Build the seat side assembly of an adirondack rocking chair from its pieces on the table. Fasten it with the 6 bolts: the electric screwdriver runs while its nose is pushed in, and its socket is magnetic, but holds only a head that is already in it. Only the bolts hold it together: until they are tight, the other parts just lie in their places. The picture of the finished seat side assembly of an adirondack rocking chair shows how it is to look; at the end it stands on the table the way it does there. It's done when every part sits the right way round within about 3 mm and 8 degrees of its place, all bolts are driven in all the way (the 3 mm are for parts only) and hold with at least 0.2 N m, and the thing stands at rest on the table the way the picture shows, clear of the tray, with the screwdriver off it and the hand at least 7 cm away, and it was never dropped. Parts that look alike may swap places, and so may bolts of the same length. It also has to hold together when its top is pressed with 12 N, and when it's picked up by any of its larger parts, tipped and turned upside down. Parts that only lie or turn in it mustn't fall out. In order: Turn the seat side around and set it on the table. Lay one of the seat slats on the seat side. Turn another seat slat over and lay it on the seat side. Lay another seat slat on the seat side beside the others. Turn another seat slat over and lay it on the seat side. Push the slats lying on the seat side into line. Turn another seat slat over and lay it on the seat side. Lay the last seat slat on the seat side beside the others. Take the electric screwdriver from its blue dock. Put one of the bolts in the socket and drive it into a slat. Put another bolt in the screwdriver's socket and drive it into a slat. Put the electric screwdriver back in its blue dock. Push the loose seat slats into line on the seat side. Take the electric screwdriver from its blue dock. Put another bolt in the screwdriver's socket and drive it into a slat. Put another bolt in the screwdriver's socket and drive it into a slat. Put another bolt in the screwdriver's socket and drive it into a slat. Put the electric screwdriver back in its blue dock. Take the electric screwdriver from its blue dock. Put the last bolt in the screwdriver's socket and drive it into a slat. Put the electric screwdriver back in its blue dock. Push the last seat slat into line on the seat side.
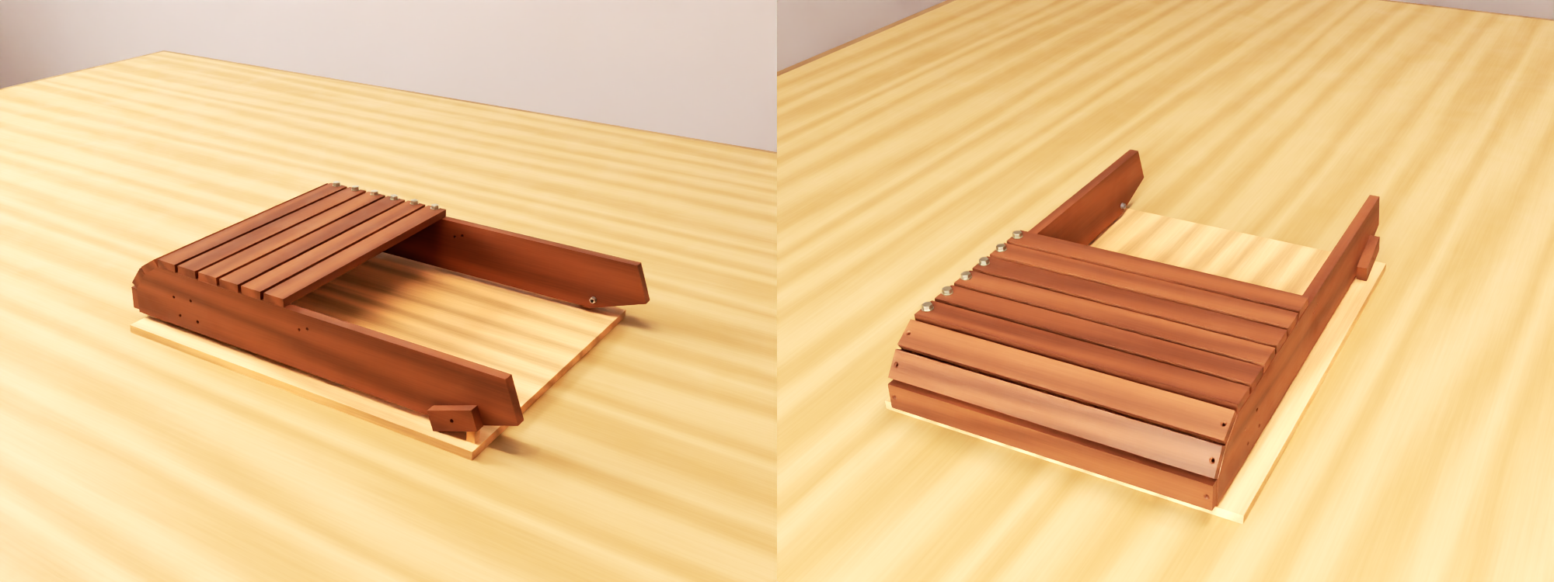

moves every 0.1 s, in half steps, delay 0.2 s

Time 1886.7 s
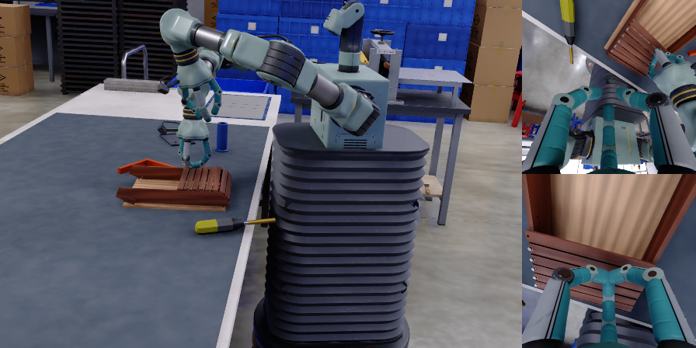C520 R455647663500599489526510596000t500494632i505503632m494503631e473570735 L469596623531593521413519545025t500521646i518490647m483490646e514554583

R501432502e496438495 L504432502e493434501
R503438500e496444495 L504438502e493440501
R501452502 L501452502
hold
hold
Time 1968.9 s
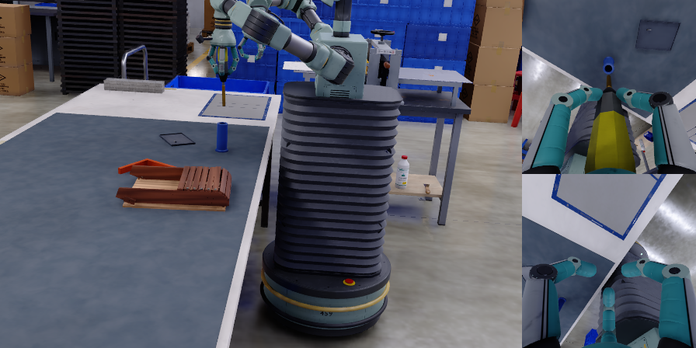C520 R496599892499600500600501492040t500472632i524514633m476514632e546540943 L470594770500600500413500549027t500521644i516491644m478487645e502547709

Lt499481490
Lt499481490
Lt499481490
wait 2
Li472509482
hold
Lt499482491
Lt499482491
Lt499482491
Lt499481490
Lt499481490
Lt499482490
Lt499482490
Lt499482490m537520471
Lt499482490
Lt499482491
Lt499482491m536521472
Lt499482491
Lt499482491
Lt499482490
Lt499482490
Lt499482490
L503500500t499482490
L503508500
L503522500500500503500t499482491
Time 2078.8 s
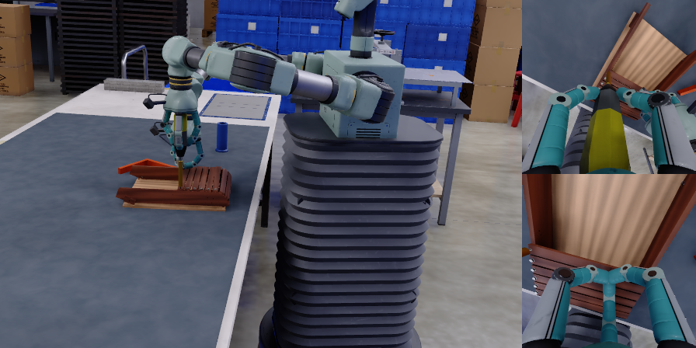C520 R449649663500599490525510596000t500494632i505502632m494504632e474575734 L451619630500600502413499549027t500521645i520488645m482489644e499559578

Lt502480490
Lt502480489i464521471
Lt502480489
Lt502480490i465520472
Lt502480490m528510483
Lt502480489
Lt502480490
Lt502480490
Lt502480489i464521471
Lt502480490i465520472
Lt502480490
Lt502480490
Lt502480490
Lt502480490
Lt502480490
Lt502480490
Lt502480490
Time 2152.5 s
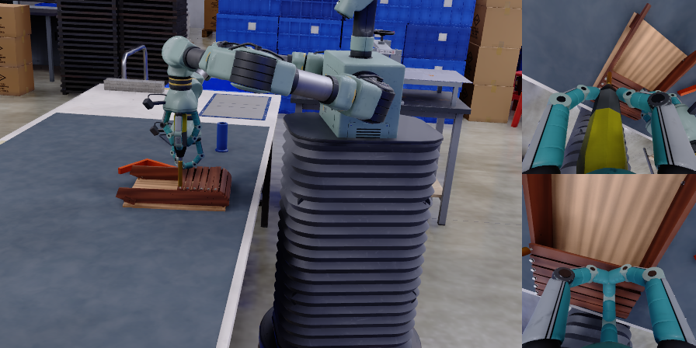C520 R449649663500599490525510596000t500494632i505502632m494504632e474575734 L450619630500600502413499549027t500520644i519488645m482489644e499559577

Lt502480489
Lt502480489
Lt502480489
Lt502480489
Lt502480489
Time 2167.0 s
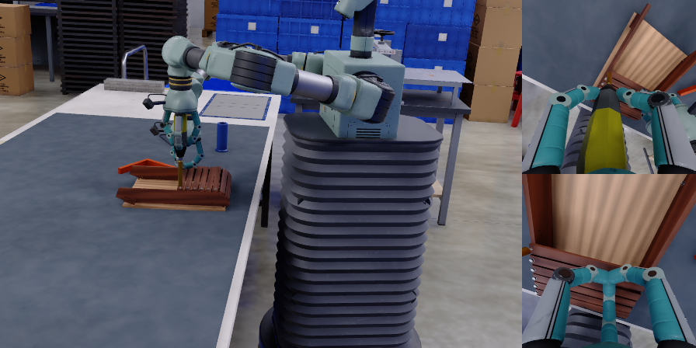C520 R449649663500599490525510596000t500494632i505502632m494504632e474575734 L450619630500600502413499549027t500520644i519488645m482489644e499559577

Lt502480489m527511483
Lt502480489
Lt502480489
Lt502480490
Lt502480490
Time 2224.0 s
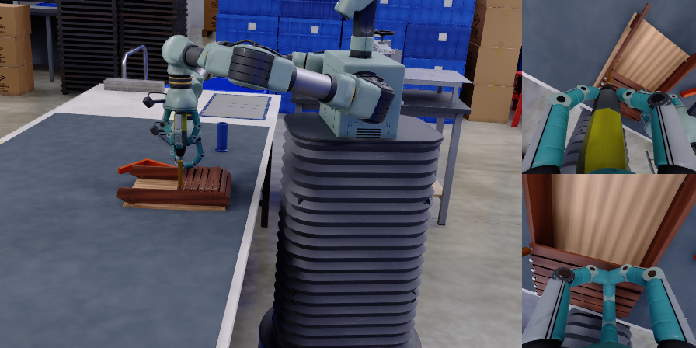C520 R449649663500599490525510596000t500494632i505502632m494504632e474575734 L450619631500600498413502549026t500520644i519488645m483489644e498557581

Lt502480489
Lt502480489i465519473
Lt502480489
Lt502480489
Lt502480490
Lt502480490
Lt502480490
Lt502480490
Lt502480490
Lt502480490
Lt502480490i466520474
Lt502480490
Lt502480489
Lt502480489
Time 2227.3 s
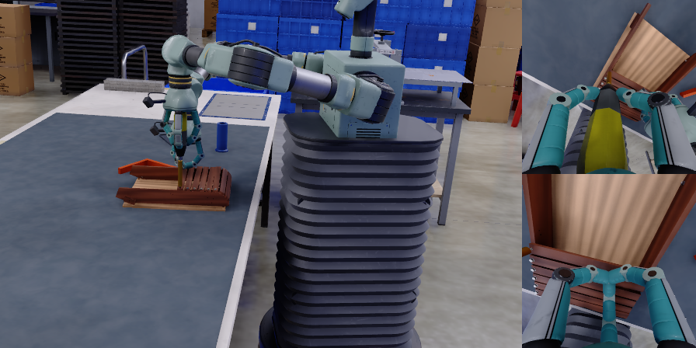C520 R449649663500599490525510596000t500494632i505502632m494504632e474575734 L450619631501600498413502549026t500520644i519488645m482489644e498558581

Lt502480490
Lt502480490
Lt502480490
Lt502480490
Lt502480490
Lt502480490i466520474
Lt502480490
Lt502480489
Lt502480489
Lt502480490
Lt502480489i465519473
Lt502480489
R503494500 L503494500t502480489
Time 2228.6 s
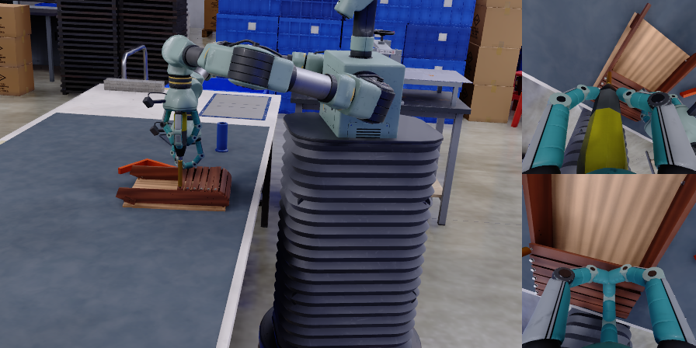C520 R449649663500599490525510596000t500494632i505502632m494504632e474575734 L450619631500600498413502549026t500520644i519488645m483489644e498558581

R503492500 L503492500t502480489
L501490502t502480489
Lt502480490i465520473
L501492502t502480490
R503496503 Lt502480489
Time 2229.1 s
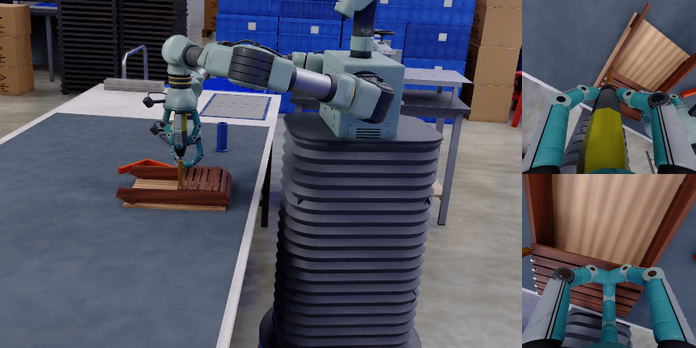C520 R449648663500599490525510596000t500494632i505502632m494504632e474575733 L450619631501600498413502549026t500520644i519488645m482489644e498557581

Lt502480489
Lt502480489
Lt502480489
Lt502480489
Lt502480489
Lt502480489
Lt502480489
Lt502480489
Lt502480489
Lt502480489
Lt502480489
Lt502480489
Lt502480489
Lt502480489
Lt502480489
Lt502480489
Lt502480489
Lt502480489
Lt502480489
Lt502480489
Lt502480489
Lt502480489
Lt502480489
Lt502480489
Lt502480489
Lt502480489
Lt502480489
Lt502480489
Lt502480489
Lt502480489
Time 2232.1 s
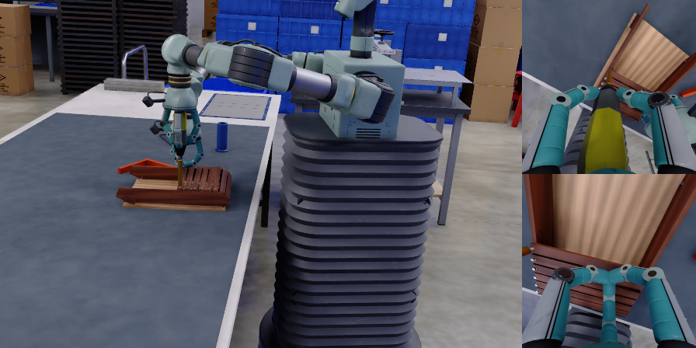C520 R449648663500599490525510596000t500494632i505502632m494504632e474575734 L450618631501600498413502549026t500520644i519488645m482489644e498557581

Lt502480489
Lt502480489
Lt502480489
Lt502480489
Lt502480489
Lt502480489
Lt502480489
Lt502480489
Lt502480489
Lt502480489
Lt502480489
Lt502480489
Lt502480489
Lt502480489
Lt502480489
Lt502480489
Lt502480489
Lt502480489
Lt502480489
Lt502480489
Lt502480489
Lt502480489
Lt502480489
Lt502480489
Lt502480489
Lt502480489
Lt502480489
Lt502480489
Lt502480489
Lt502480489
Lt502480489
Lt502480489
Lt502480489
Lt502480489
Lt502480489
Lt502480489
Lt502480489
Lt502480489
Lt502480489
Lt502480489
Lt502480489
Lt502480489
Lt502480489
Lt502480489
Lt502480489
Lt502480489
Lt502480489
Lt502480489
Lt502480489
Lt502480489
Lt502480489
Lt502480489
Lt502480489
Lt502480489
Lt502480489
Lt502480489
Lt502480489
Lt502480489
Lt502480489
Lt502480489
Lt502480489
Lt502480489
Lt502480489
Lt502480489
Lt502480489
Lt502480489
Lt502480489
Lt502480489
Lt502480489
Lt502480489
Lt502480489
Lt502480489
Lt502480489
Lt502480489
Lt502480489
Lt502480489
Lt502480489
Lt502480489
Lt502480489
Lt502480489
Lt502480489
Lt502480489
Lt502480489
Lt502480489
Lt502480489
Lt502480489
Lt502480489
Lt502480489
Lt502480489
Lt502480489
L503494500t502480489
Lt502480489
L504492499t502480489
Lt502480489
Lt502480489i465520472
L503496500t502480489
L501498502t502480489
L501500502t502480489
Lt502480489
Lt502480489
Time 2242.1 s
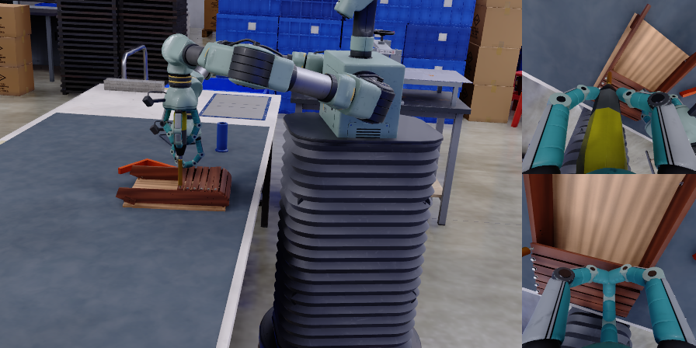C520 R449648663500599490525510596000t500494632i505502632m494504632e474575734 L450619631501600498413502549026t500520644i519488645m482489644e498557581

Lt502480489
Lt502480489
Lt502480489
Lt502480489
Lt502480489
Lt502480489
Lt502480489
Lt502480489
Lt502480489
Lt502480489
Lt502480489
Lt502480489
Lt502480489
Lt502480489
Lt502480489
Lt502480489
Lt502480489
Lt502480489
Lt502480489
Lt502480489
Lt502480489
Lt502480489
Lt502480489
Lt502480489
Lt502480489
Lt502480489
Lt502480489
Lt502480489
Lt502480489
Lt502480489
Lt502480489
Lt502480489
Lt502480489
Lt502480489
Lt502480489
Lt502480489
Lt502480489
Lt502480489
Lt502480489
Lt502480489
Lt502480489
Lt502480489
Lt502480489
Lt502480489
Lt502480489
Lt502480489
Lt502480489
Lt502480489
Lt502480489
Lt502480489
Lt502480489
Lt502480489
Lt502480489
Lt502480489
Lt502480489
Lt502480489
Lt502480489
Lt502480489
Lt502480489
Lt502480489
Lt502480489
Lt502480489
Lt502480489
Lt502480489
Lt502480489
Lt502480489
Lt502480489
Lt502480489
Lt502480489
Lt502480489
Lt502480489
Lt502480489
Lt502480489
Lt502480489
Lt502480489
Lt502480489m527511483
Lt502480489
Lt502480490
Lt502480489i465521471
Lt502480489
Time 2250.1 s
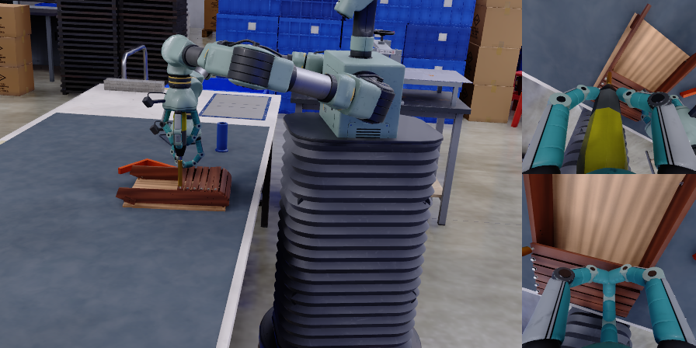C520 R449648663500599490525510596000t500494632i505502632m494504632e474575734 L450619631501600498413502549026t500520644i519488645m482489644e498557581

Lt502480490i465521472
Lt502480490
Lt502480490
Lt502480489i465520472
Lt502480489
Lt502480489
Lt502480489
Lt502480490
Lt502480489
Lt502480489
Lt502480489
Lt502480489
Lt502480489i465521471
Lt502480489
Lt502480489
Lt502480490
Lt502480490
Lt502480489
Lt502480489i465520472
Lt502480489
Lt502480489
Lt502480489
Lt502480489
Lt502480489i465521471
Lt502480489
Lt502480489
Lt502480489
Lt502480489
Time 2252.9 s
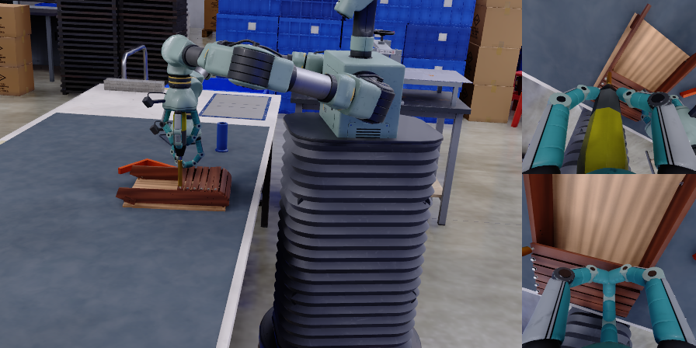C520 R449648663500599490525510596000t500494632i505502632m494504632e474575734 L450619631501600498413502549026t500520644i519488645m482489644e498557581

Lt502480489
Lt502480489
Lt502480489
Lt502480489
Lt502480489
Lt502480489
Lt502480489
Lt502480489
Lt502480489
Lt502480489
Lt502480489
Lt502480489
Lt502480489
L504494502t502480489
L504496505497500500500t502480489
Lt502480489
L502496506494500499500t502480489i465520472
L502494506t502480489
L502494506494500499500t502480489
L503494507t502480489i464521471
L505496506494500499500t502480489
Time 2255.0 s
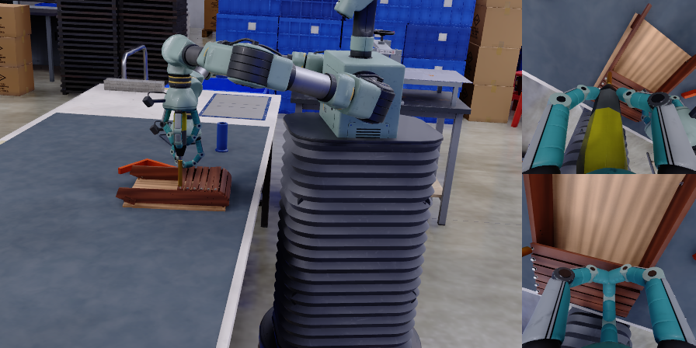C520 R449648663500599490525510596000t500494632i505502632m494504632e474575734 L450619632501600496413503549026t500520644i519488645m482489644e497557582

L505494506t502480489
L504494505t502480489i465520472m528511483
Lt502480490
L503496503t502480489
Lt502480489
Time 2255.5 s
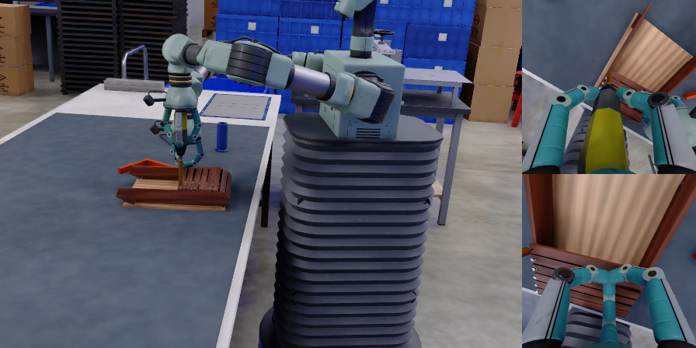C520 R449648663500599490525510596000t500494632i505502632m494504632e474575734 L450619633501600493413504549026t500520644i519488645m482489644e497556584

L503498503t502480489
Lt502480489
L503498500t502480489
L503498500t502480489i465521472
Lt502480489
Lt502480489
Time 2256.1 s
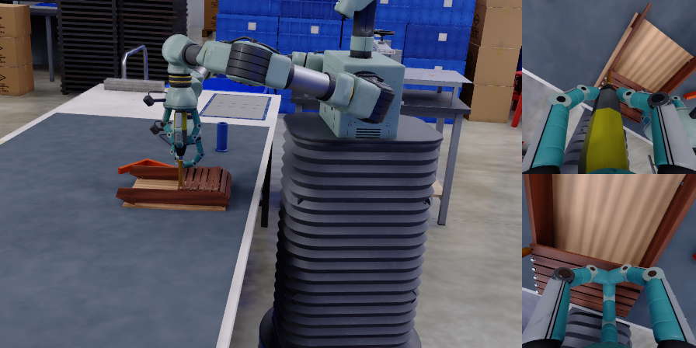C520 R449648663500599490525510596000t500494632i505502632m494504632e474575734 L450619633501600493413505549026t500520644i519488645m482489644e496556584

Lt502480489
Lt502480489
Lt502480489
Lt502480489
Lt502480489
Lt502480489
Lt502480489
Lt502480489
Lt502480489
Lt502480489
Lt502480489
Lt502480489
Lt502480489
Lt502480489
Lt502480489
Lt502480489
Lt502480489
Lt502480489
Lt502480489
Lt502480489
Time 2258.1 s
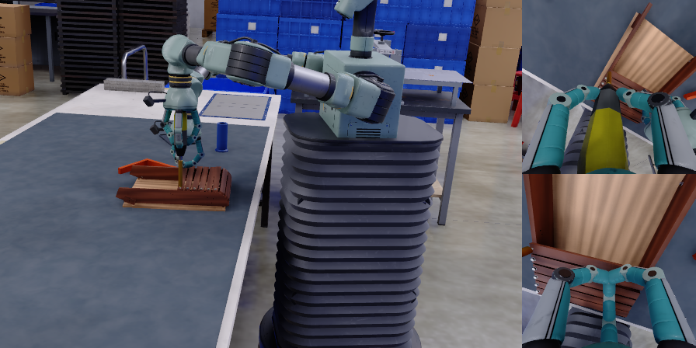C520 R449648663500599490525510596000t500494632i505502632m494504632e474575734 L450619633501600493413504549026t500520644i519488645m482489644e496556584

Lt502480489
Lt502480489
Lt502480489
Lt502480489
Lt502480489
Lt502480489
Lt502480489
Lt502480489
Lt502480489
Lt502480489
Lt502480489
Lt502480489
Lt502480489
Lt502480489
Lt502480489
Lt502480489
Lt502480489
Lt502480489
Lt502480489
Lt502480489
Lt502480489
Lt502480489
Lt502480489
Lt502480489
Lt502480489
Lt502480489
Lt502480489
Lt502480489
Lt502480489
Lt502480489
Lt502480489
Lt502480489
Lt502480489
Lt502480489
Lt502480489
Lt502480489
Lt502480489
Lt502480489
Lt502480489
Lt502480489
Lt502480489
Lt502480489
Lt502480489
Lt502480489
Lt502480489
Lt502480489
Lt502480489
Lt502480489
Lt502480489
Lt502480489
Lt502480489
Lt502480489m528510482
Lt502480489
Lt502480489i465520472
Lt502480490m528510483
Lt502480490
Lt502480490
Lt502480490i465520473
Lt502480490i466520473
Lt502480490
Lt502480490
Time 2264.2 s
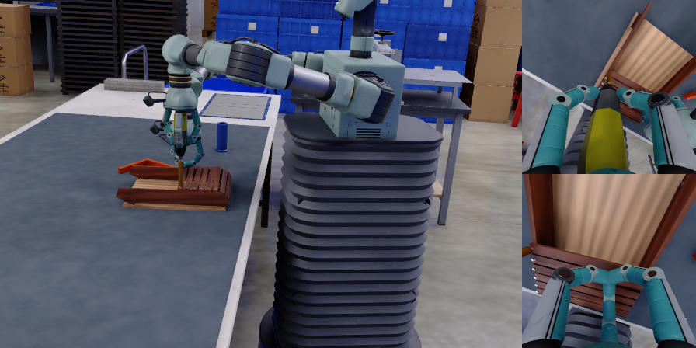C520 R449648663500599490525510596000t500494632i505502632m494504632e474575734 L450619633501600493413504549026t500520645i519488645m482489644e496556584

Lt502480490
Lt502480490
Lt502480489
Lt502480489m527510483
Lt502480490
Lt502480490i465520473m528510483
Lt502480490i465520472
Lt502480490i465520473
Lt502480489i466520473
Lt502480490
Lt502480490
Lt502480490i465520473
Lt502480489
Lt502480489i466520473
Lt502480489
Lt502480490i465520473
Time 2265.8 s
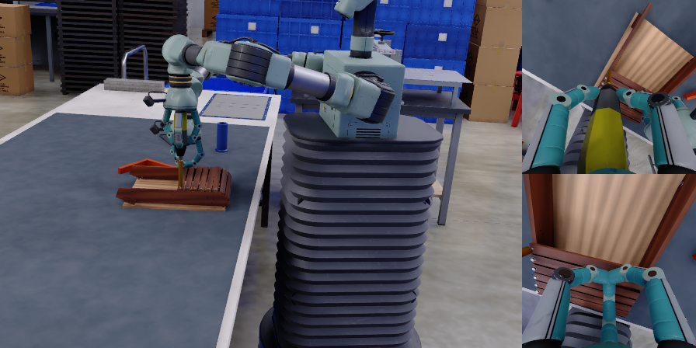C520 R449648663500599490525510596000t500494632i505502632m494504632e474575734 L450619633501600493413504549026t500520645i519488645m482489644e496556584

Lt502480490
Lt502480490
Lt502480490
Lt502480490i466520474
Lt502480490
Lt502480490
Lt502480489m527510483
Lt502480489
Lt502480489i465520473
Lt502480490
Lt502480489i465520472
Lt502480490m528511483
Lt502480490i465520473
Lt502480490
Lt502480489
Lt502480489i466520473
Lt502480489
Lt502480490i465520473
Lt502480490
Lt502480490
Lt502480489
Lt502480489i466520473
Lt502480490
L503496500t502480490i465520473
Lt502480490
L503496497501500502500t502480490
L502496496503500500500t502480489
L502496493t502480489
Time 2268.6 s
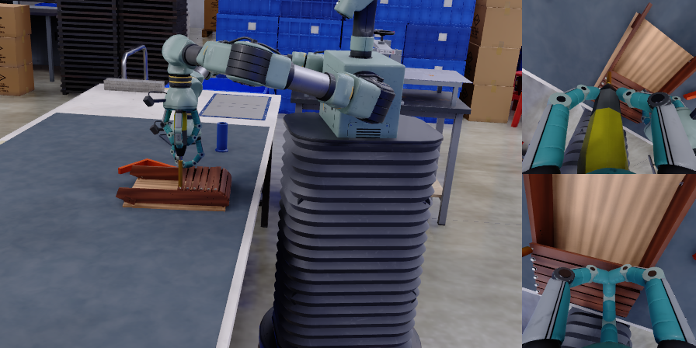C520 R449648663500599490525510596000t500494632i505502632m494504632e474575734 L450619633501600493413504549026t500520645i519488645m482489644e496556584

L502496493504500499500t502480489i466519473m527510483
Lt502480490i465520473
L502498496503500500500t502480490i465520472
L502498499503500500500t502480490m528511483
Lt502480489
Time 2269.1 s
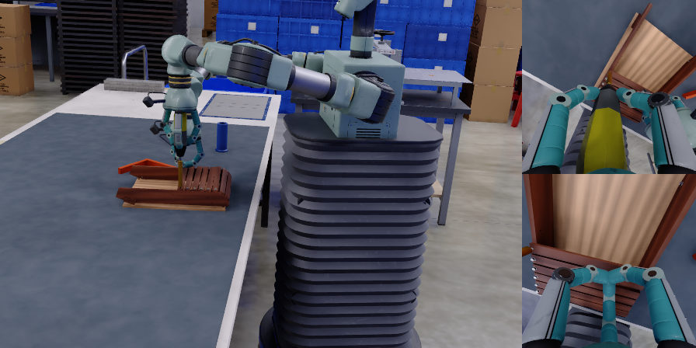C520 R449648663500599490525510596000t500494632i505502632m494504632e474575734 L450619631501600496413503549026t500520644i519488645m482489644e497557582

L503498500t502480490
Lt502480489i466520473
L504498502t502480490i465520473
Lt502480490
Lt502480490
Lt502480490
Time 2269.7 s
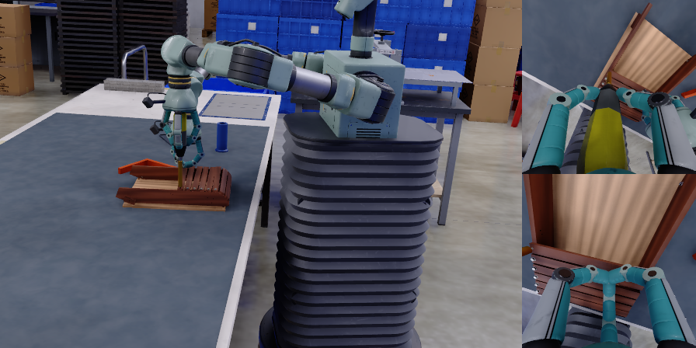C520 R449648663500599490525510596000t500494632i505502632m494504632e474575734 L450619631501600497413503549026t500520644i519488645m482489644e497557581

Lt502480490i466520474
Lt502480490
Lt502480490
Lt502480489i466520473
Lt502480489
Lt502480489
Lt502480490i465520473
Lt502480490
Lt502480490
Lt502480489
Lt502480490
Lt502480490
Lt502480490
Lt502480490
Lt502480490
Lt502480490i466519474
Lt502480490
Lt502480490
Lt502480490i466520473
Lt502480490
Lt502480490
Lt502480490
Lt502480490
Lt502480490
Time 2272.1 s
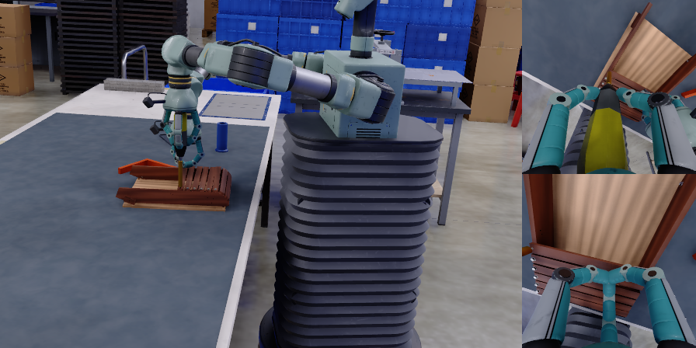C520 R449648663500599490525510596000t500494632i505502632m494504632e474575734 L450619631501600497413503549026t500520644i519488645m482489644e497557581

Lt502480490
Lt502480490
Lt502480490
Lt502480490
Lt502480490
Lt502480490
Lt502480490
Lt502480490
Lt502480490
Lt502480490
Lt502480490
Lt502480490
Lt502480490
Lt502480490
Lt502480490
Lt502480490
Lt502480490
Lt502480490
Lt502480490
Lt502480490
Lt502480490
Lt502480490
Lt502480490
Lt502480490
Lt502480490
Lt502480490
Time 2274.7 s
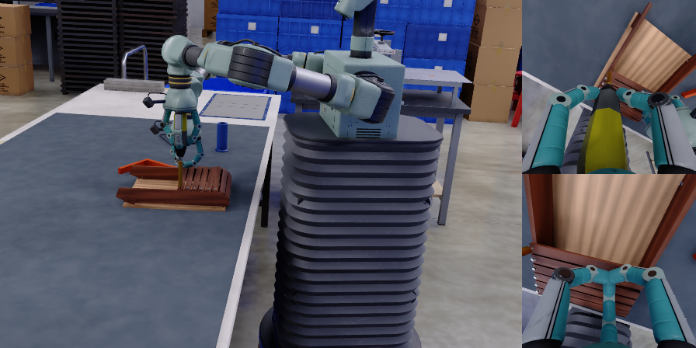C520 R449648663500599490525510596000t500494632i505502632m494504632e474575734 L450619631501600497413503549026t500520644i519488645m482489644e497557581

Lt502480490
Lt502480490
Lt502480490
Lt502480490
Lt502480490
Lt502480490
Lt502480490
Lt502480490
Lt502480490
Lt502480490
Lt502480490
Lt502480490
Lt502480490
Lt502480490
Lt502480490
Lt502480490
Lt502480490
Lt502480490
Lt502480490
Lt502480490
Lt502480490i466519474
Lt502480490
Lt502480490
Lt502480490
Lt502480490
Lt502480490
Lt502480490
Lt502480490
Lt502480490
Lt502480490
Lt502480490
Lt502480490
Lt502480490
Lt502480490
Lt502480490
Lt502480490
Lt502480490
Lt502480490
Lt502480490
Lt502480490
Lt502480490
Lt502480490
Lt502480490
Lt502480490
Lt502480490
Lt502480490
Lt502480490
Lt502480490
Lt502480490
Lt502480490
Lt502480490
Lt502480490
Lt502480490
Lt502480490
Lt502480490
Lt502480490
Lt502480490
Lt502480490
Lt502480490
Lt502480490
Lt502480490
Lt502480490
Lt502480490
Lt502480490m528510483
Lt502480490
Lt502480490
L503500500t502480490
L503502500t502480490
L503508500t502480490
L503512500t502480490
L502514499t502480490
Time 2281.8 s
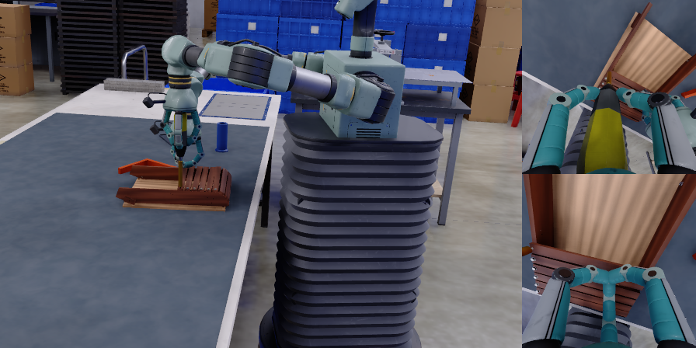C520 R450648663500599490525510596000t500494632i505502632m494504632e474575734 L450619631501600497413503549026t500520644i519488645m482489644e497557581

L502514499t502480489
L502514499t502480490i466519475
Lt502480490m528511483
L503514500t502480490
L503516500t502480490
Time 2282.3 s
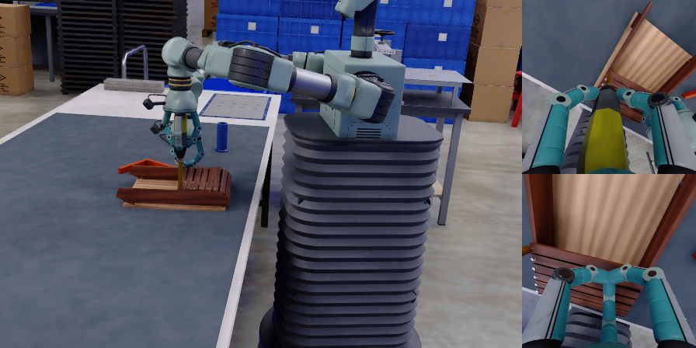C520 R450648663500599490525510596000t500494632i505502632m494504632e474575734 L450620631501600497413502549026t500520644i519488645m482489644e497558581

L503518500t502480490
L504522499t502480490
L504524499t502480490
L503528497t500477486i468520477m529518479
L503532497
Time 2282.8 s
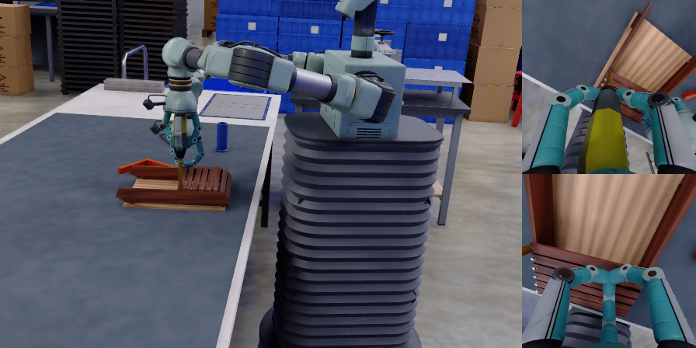C520 R450648663500599490525510596000t500494632i505502632m494504632e474575734 L450621631500600497413502549026t500520644i519488645m482489644e497558581

L503534497
L502534499t500477487
L502534499
L502534499
L503536497
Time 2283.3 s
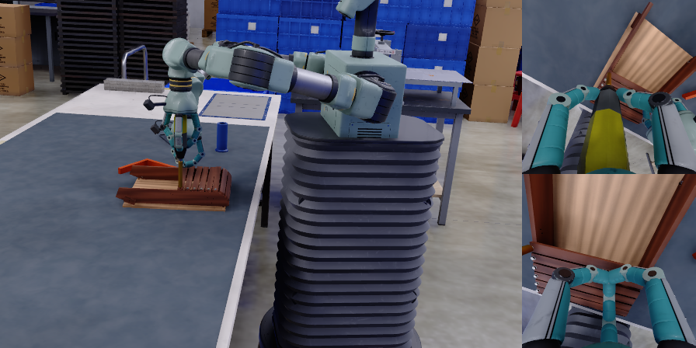C520 R450648663500599490525510596000t500494632i505502632m494504632e474575733 L450621632500600497413502549026t500520644i519488644m482490643e497559581

hold
hold
L503536497
hold
L505538496
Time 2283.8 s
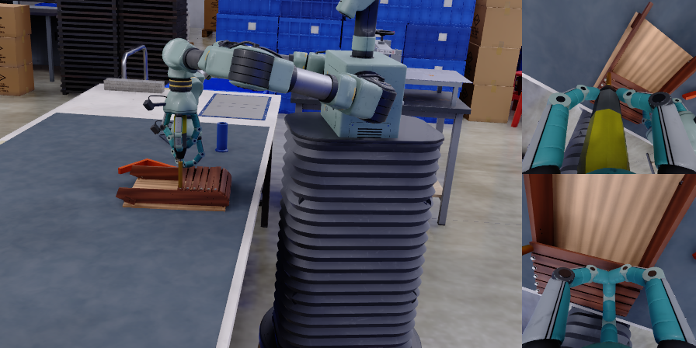C520 R450648663500599490525510596000t500494632i505502632m494504632e474575733 L450621632500600496413502549026t500520644i519488644m482490643e497559582

hold
hold
hold
hold
hold
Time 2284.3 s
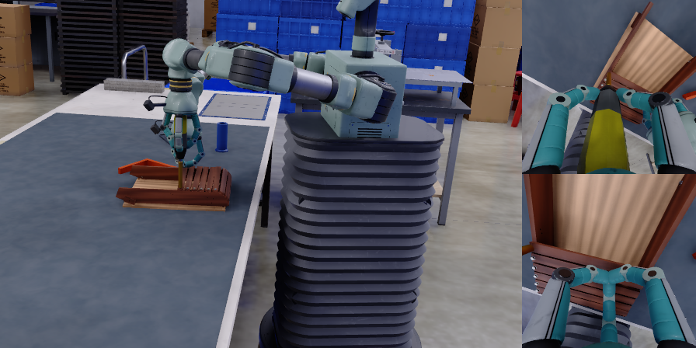C520 R450648663500599490525510596000t500494632i505502632m494504632e474575733 L450621632500600496413502549026t500520644i519488644m482490643e497559581

hold
hold
hold
hold
L503538497
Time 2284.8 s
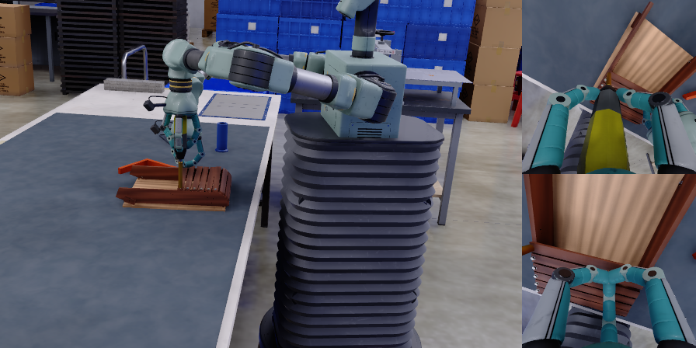C520 R450648663500599490525510596000t500494632i505502632m494504632e474575733 L450622632500600497413502549026t500520644i519488644m482490643e497559581

hold
hold
hold
L503538497
hold
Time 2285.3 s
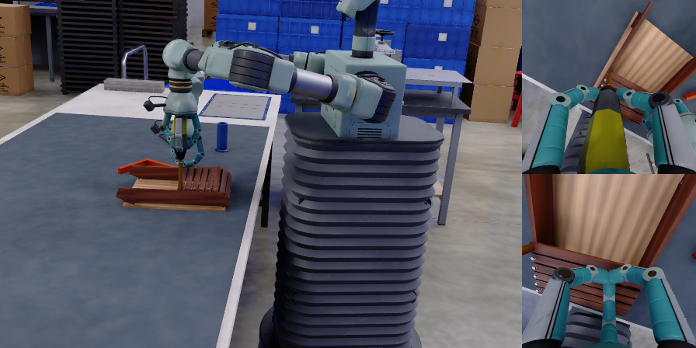C520 R450648663500599490525510596000t500494632i505502632m494504632e474575733 L450622632500600497413502549026t500520644i519488644m482490643e497559581

hold
L502538496
hold
hold
Li475525480
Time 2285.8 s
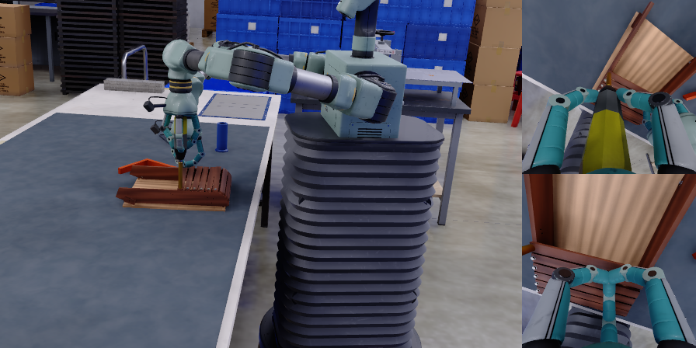C520 R450648663500599490525510596000t500494632i505502632m494504632e474575733 L450622631500600496412502548027t500520643i512482643m478497643e497560581

hold
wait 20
L504530499
L504524499
L504510499
L506498501
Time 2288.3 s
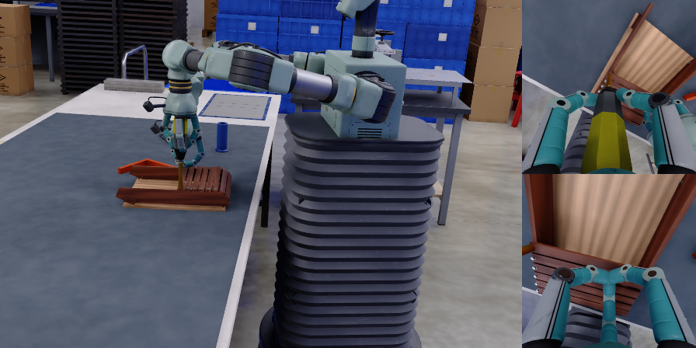C520 R450648663500599490525510596000t500494632i505502632m494504632e474575733 L450622631500600496413502549027t500520643i512482643m478497643e497559581

L507490499
L510486500501500502500i475525479
L517488496505500509500
L528494493507500518500
L538498487510500528500
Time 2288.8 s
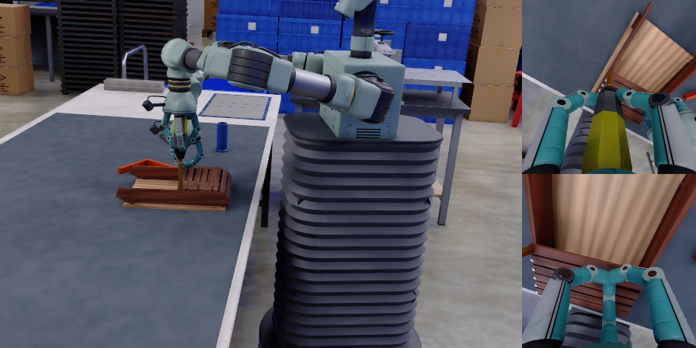C520 R449648663500599490525510596000t500494632i505502632m494504632e474575734 L450621631501600497413502549027t500520644i513483643m478497643e498558580

L546500483513500536500i473523478
L550504483514500540500
L550506483514500540500
L550512483514502540500m533511480
L549514484514502540500
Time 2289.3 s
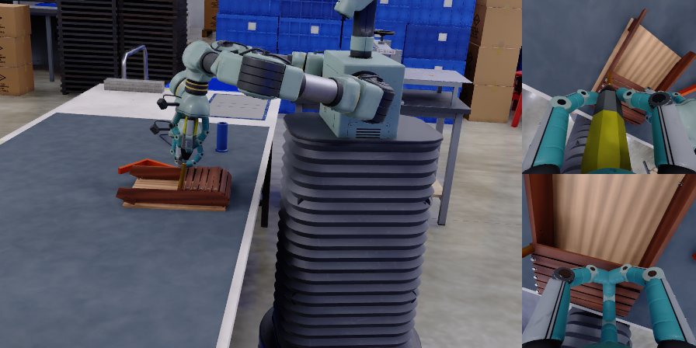C520 R449648663500599490525510596000t500494632i505502632m494504632e474575734 L457621629480598504415480548026t500520644i513483644m478497643e507562565

L546512486515500537500
L539506491512500531500
L525490495i473523478
L507474502501500504500
L485462510494500487500
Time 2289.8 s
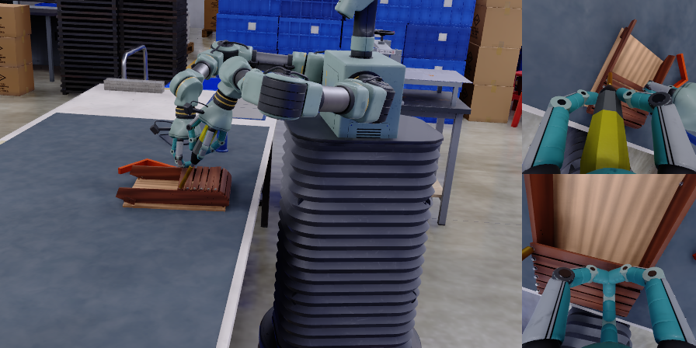C520 R450648663500599490525510596000t500494632i505502632m494504632e474575734 L465624626456589513423455545026t500520644i513483644m478497643e517569553

L467458516487500472500
L454458522484500459500
L448458524481500451500i473523478
L443460525481500448500
L445462524481500448500
